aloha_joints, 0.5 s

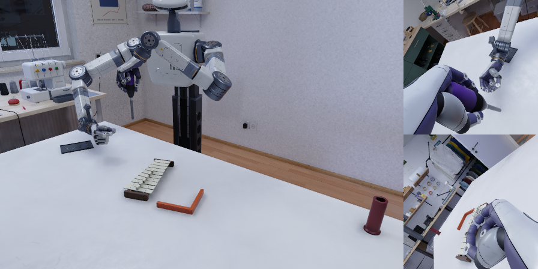R joints 58 45 -100 83 38 39 114, 534 -66 133, -21 98 0, 98 21 0, 0, tips 17 40 107, 19 52 108, 7 45 63, -10 43 56, -22 42 51. L joints 70 24 -49 106 76 -89 3, 500 6 333, 0 2 -100, -39 92 1, 27, tips 16 -22 124, 25 -65 125, 6 -63 125, -10 -43 56, -22 -41 51. Torso joints 706. Base. Camera 1510 714 617, -87 -33 -38, -36 93 1
[1.216, 0.421, -0.857, 1.854, 1.321, -1.553, 0.058, 0.28, 0.016, -0.022, 0.124, 0.025, -0.065, 0.125, 0.006, -0.063, 0.125, -0.010, -0.043, 0.056, -0.022, -0.041, 0.051, 1.004, 0.794, -1.752, 1.448, 0.660, 0.676, 1.997, 0.00, 0.017, 0.040, 0.107, 0.019, 0.052, 0.108, 0.007, 0.045, 0.063, -0.010, 0.043, 0.056, -0.022, 0.042, 0.051, 0.706, 0.000, 0.000, 0.000]

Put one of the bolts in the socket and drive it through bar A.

[1.231, 0.367, -0.898, 1.846, 1.219, -1.544, 0.189, 0.13, 0.019, -0.054, 0.113, 0.022, -0.048, 0.119, 0.005, -0.048, 0.118, -0.010, -0.043, 0.056, -0.021, -0.041, 0.051, 0.965, 0.676, -1.764, 1.399, 0.644, 0.819, 2.077, 0.00, 0.021, 0.058, 0.094, 0.024, 0.034, 0.094, 0.007, 0.045, 0.062, -0.011, 0.043, 0.056, -0.022, 0.042, 0.051, 0.706, 0.000, 0.000, 0.000]
